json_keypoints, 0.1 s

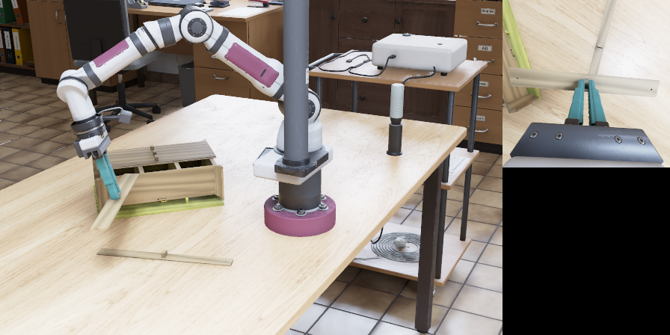R 293 313 899, -25 -11 -96, -44 90 1, 7. Camera -715 1460 1517, 47 -81 -35, -87 -49 -2
{"arm": {"points": [322.5, 326.6, 1014.3, 298.8, 300.9, 898.8, 287.0, 324.9, 898.9]}}

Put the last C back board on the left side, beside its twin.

{"arm": {"points": [325.8, 309.8, 1019.6, 305.1, 282.1, 904.2, 293.4, 298.3, 904.2]}}
